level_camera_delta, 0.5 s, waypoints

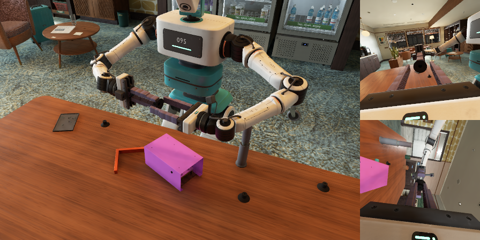R -88 537 852, 83 0 -56, 0 -100 0, 18. L -69 538 836, -83 0 55, 55 0 83, 68. Base. Camera 837, 0 59 81, 100 0 0

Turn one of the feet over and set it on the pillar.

R500500500500500500494 L498500502500500500471 B500500500
